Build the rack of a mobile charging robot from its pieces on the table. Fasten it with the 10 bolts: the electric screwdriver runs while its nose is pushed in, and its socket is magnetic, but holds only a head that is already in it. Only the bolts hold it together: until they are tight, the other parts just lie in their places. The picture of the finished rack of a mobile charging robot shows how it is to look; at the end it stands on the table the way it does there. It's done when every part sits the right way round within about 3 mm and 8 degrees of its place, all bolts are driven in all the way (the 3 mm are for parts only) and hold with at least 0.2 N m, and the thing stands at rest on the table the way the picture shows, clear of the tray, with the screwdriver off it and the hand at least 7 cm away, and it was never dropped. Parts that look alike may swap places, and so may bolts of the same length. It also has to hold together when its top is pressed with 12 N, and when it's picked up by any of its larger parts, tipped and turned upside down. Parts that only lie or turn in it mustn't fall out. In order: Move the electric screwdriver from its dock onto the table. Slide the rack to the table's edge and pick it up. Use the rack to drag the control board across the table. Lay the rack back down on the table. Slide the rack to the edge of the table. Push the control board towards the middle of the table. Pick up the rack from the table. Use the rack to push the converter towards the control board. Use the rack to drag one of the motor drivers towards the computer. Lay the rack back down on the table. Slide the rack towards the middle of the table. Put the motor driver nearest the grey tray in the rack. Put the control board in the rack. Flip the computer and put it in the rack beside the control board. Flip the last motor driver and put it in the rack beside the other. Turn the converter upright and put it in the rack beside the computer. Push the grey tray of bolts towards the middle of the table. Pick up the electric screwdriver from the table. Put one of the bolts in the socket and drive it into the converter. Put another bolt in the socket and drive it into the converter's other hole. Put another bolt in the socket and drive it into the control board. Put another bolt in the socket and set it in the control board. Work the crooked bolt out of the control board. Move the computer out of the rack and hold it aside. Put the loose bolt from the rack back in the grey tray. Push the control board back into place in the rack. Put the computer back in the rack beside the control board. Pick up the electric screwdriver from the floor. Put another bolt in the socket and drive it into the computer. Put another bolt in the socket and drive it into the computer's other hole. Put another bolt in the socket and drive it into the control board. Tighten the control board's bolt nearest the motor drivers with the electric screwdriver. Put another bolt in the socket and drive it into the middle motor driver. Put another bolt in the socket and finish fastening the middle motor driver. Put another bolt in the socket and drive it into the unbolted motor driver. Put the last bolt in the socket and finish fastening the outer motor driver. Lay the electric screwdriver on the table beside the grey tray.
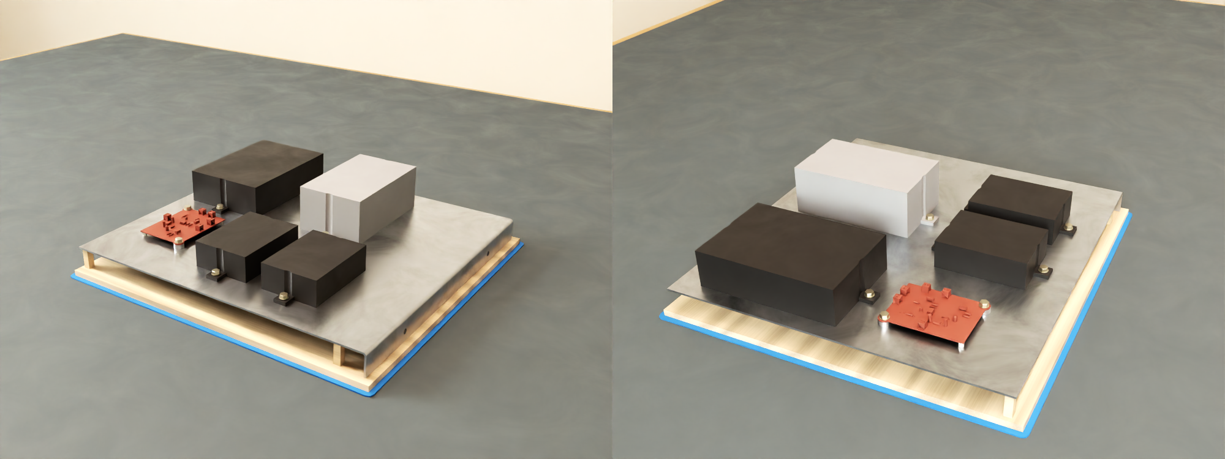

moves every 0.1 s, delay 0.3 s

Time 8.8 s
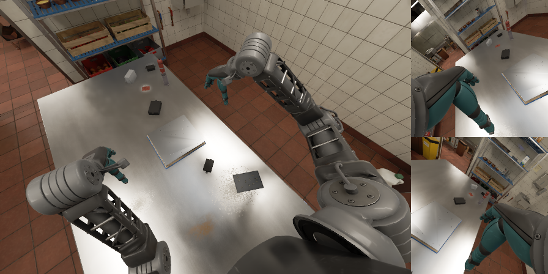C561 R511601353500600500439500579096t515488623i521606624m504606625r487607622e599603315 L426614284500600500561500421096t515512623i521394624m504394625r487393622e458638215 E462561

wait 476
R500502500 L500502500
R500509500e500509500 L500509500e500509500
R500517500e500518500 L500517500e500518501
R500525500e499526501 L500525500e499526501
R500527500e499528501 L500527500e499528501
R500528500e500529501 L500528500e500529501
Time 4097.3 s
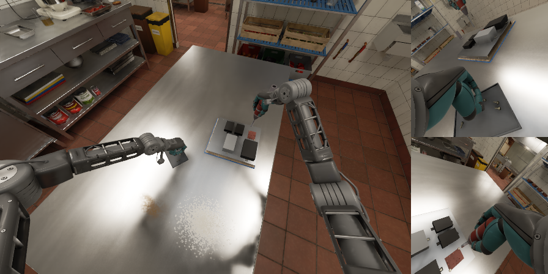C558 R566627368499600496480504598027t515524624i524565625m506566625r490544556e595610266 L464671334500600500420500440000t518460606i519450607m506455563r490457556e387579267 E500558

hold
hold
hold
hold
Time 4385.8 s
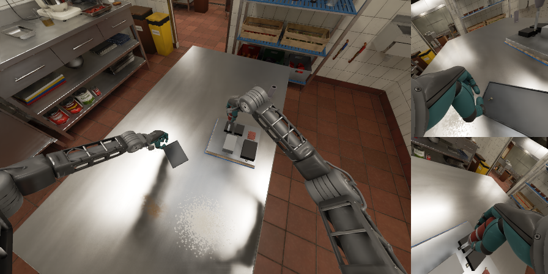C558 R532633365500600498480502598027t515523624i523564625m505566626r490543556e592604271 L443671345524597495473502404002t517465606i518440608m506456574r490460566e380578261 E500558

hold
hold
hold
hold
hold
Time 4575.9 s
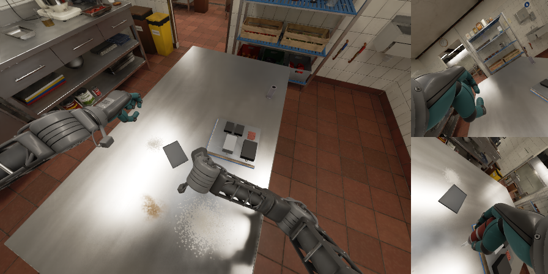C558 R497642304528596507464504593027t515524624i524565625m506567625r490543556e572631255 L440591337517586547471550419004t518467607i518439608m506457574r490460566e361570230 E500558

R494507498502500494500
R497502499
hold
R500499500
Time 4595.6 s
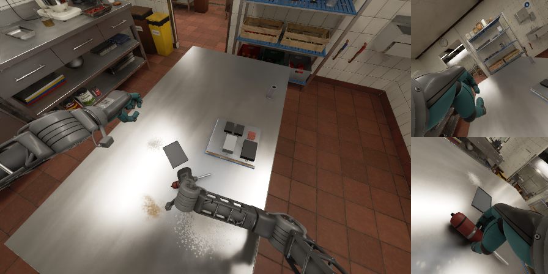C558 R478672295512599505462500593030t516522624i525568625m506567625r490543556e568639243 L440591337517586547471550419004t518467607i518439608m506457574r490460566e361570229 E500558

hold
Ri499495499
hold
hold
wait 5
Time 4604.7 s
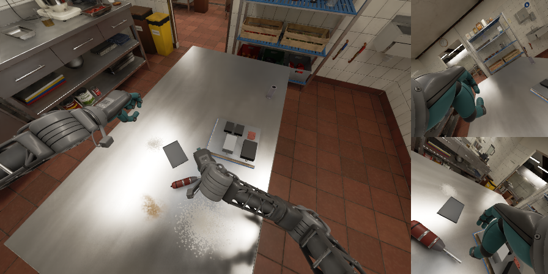C558 R499639305504599517463486592057t515511624i524583626m506583625r490540566e584633248 L440591337517586547471550419004t518467607i518439608m506457574r490460566e361570229 E500558

R540470519506500504500t500498500m500501500
R540471519506500504500i500501500m500501500
R540470519506500504500t501498500i500502500m500502500
R540470519506501504500
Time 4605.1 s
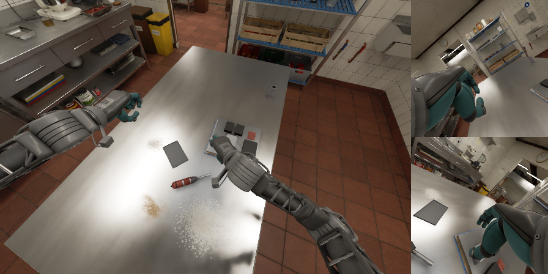C558 R515626314498597525464476590061t514509624i524585626m506585625r490540566e598627246 L440591337517586547471550419004t518467607i518439608m506457574r490460566e361570229 E500558

R540470519506501504500t500498500i500502500m500502500
R540471519506500504500
R540471519506500504500t500498500i500502500m500502500
R540471519506500504500i500501500m500501500
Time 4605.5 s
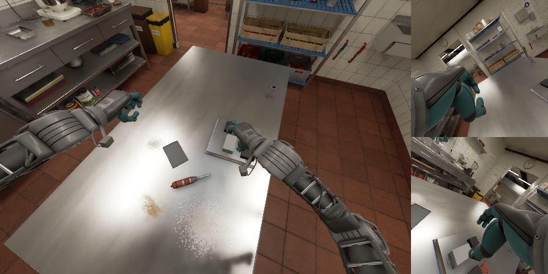C558 R531614322493594533466467588064t515507624i524587626m506587625r490540566e610621243 L440591337517586547471550419004t518467607i518439608m506457574r490460566e361570229 E500558

R539471519506500504500i500501500m500501500
R535474517505500504500t500499500
R529477514505500503500
R520484510503500502500
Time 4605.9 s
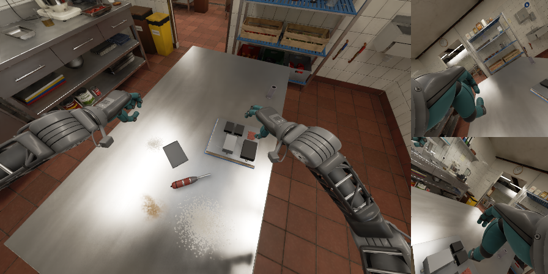C558 R547601330488590541468457585068t515505624i524588626m506588625r490540566e620614238 L440591337517586547471550419004t518467607i518439608m506457574r490460566e361570229 E500558

R512491506502501501500
R505496502501501501500
hold
R500500500
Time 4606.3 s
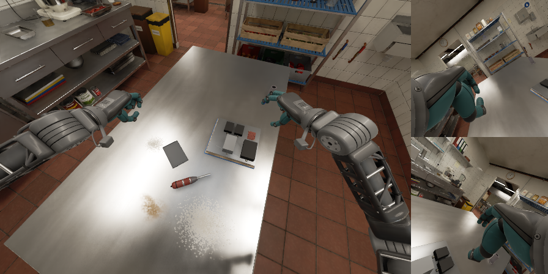C558 R559592336484587546470451582069t515505624i524589626m506589625r490540566e625610235 L440591337517586547471550419004t518467607i518439608m506457574r490460566e361570229 E500558

hold
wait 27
E488498
E463493
E437487
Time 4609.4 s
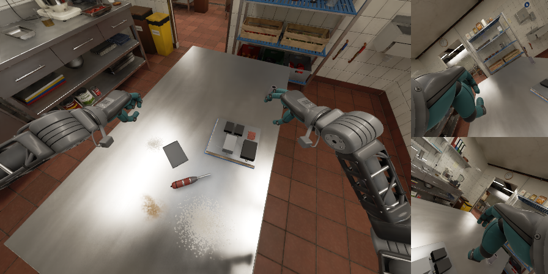C558 R561591337483587547471450582069t515505624i524589626m506589625r490540566e625609235 L440591337517586547471550419004t518467607i518439608m506457574r490460566e361570229 E500558

E424484
E435487
hold
hold
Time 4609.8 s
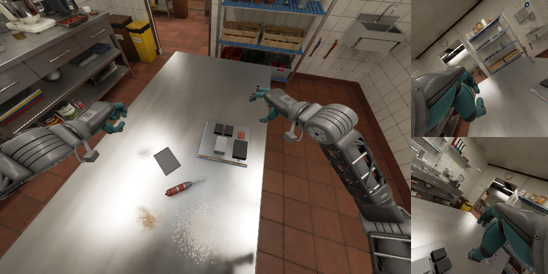C558 R550591343479587545463450578069t515505624i524589626m506589625r490540566e625610248 L431592331513586549479550416004t518467607i518439608m506457574r490460566e362570216 E491557

hold
hold
hold
hold
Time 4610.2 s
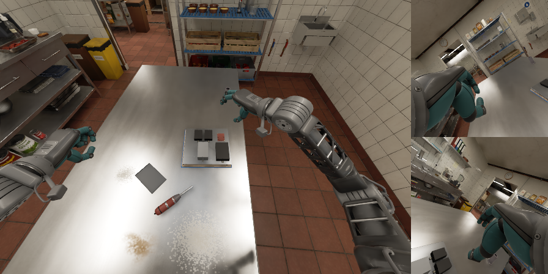C555 R522595348468587539445450567069t515505624i524589626m506589625r490540566e617614273 L408596307501586550499550414004t518467607i518439608m506457574r490460566e369574180 E481555

hold
hold
hold
hold
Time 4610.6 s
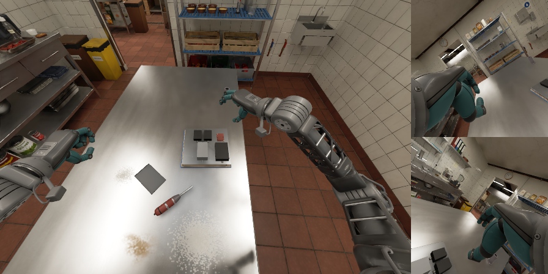C555 R521595348468587539445450567069t515505624i524589626m506589625r490540566e616614274 L408596307500586550500550414004t518467607i518439608m506457574r490460566e370574179 E481555

hold
hold
hold
hold
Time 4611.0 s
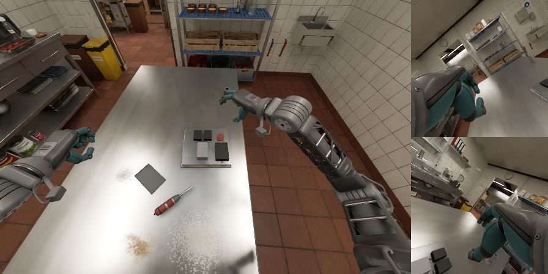C555 R521595348468587539445450567069t515505624i524589626m506589625r490540566e616614274 L408596307500586550500550414004t518467607i518439608m506457574r490460566e370574179 E481555

done
